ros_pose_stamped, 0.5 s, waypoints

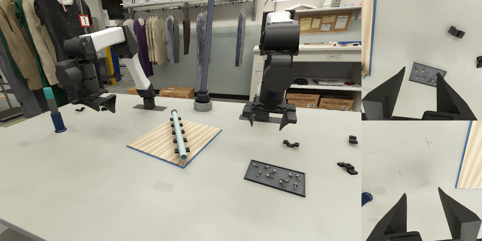R 399 -296 114, -7 0 -100, -1 100 0, 75. L 387 304 120, -2 -2 -100, 5 100 -2, 75. Camera 971 268 381, -84 -35 -41, -37 93 -4
right_pose: {position: {x: 0.3987, y: -0.2960, z: 0.1144}, orientation: {x: 0.007, y: -0.999, z: -0.001, w: 0.034}}
right_gripper: {position: 0.0750}
left_pose: {position: {x: 0.3870, y: 0.3037, z: 0.1197}, orientation: {x: -0.023, y: -1.000, z: 0.008, w: 0.009}}
left_gripper: {position: 0.0750}

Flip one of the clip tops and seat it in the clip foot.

left_pose: {position: {x: 0.2939, y: 0.3933, z: 0.0712}, orientation: {x: -0.116, y: -0.973, z: -0.027, w: 0.199}}
left_gripper: {position: 0.0654}
